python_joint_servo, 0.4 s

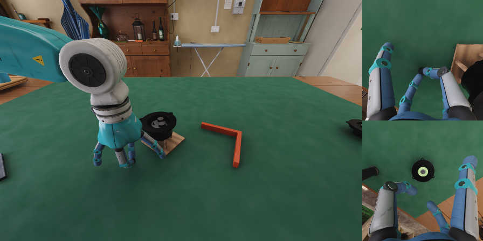R joints 55 86 -57 66 -84 86 -96, 446 -628 190, -1 0 -100, 0 -100 0, 30, tips 0 -22 112, 92 0 112, 0 21 111, -95 0 110. L joints 70 36 -86 106 -109 75 91, 374 104 31, 0 0 -100, 100 8 0, 5, tips 0 10 122, 76 0 122, 0 -9 121, -76 0 122. Torso joints 438. Base. Head -3 35. Camera 165 -5 287, 82 -5 -58, -6 -100 0
right.servo_j([0.965, 1.495, -0.988, 1.160, -1.467, 1.502, -1.679])
right.gripper.move(0.030)
right.move_thumb(0.000, -0.022, 0.112)
right.move_index(0.092, 0.000, 0.112)
right.move_middle(0.000, 0.021, 0.111)
right.move_ring(-0.095, 0.000, 0.110)
left.servo_j([1.230, 0.631, -1.503, 1.857, -1.897, 1.315, 1.586])
left.gripper.move(0.005)
left.move_thumb(0.000, 0.010, 0.122)
left.move_index(0.076, 0.000, 0.122)
left.move_middle(0.000, -0.009, 0.121)
left.move_ring(-0.076, 0.000, 0.122)
torso.move(0.438)
base.move(0.000, 0.000, 0.000)
head.move(-0.058, 0.612)

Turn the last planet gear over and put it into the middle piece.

right.gripper.move(0.029)
right.move_index(0.095, 0.000, 0.109)
right.move_ring(-0.097, 0.000, 0.108)
left.servo_j([1.241, 0.637, -1.493, 1.867, -1.882, 1.326, 1.587])
left.gripper.move(0.000)
left.move_thumb(0.000, 0.001, 0.116)
left.move_index(0.075, 0.000, 0.121)
left.move_middle(0.000, 0.006, 0.112)
head.move(-0.057, 0.612)
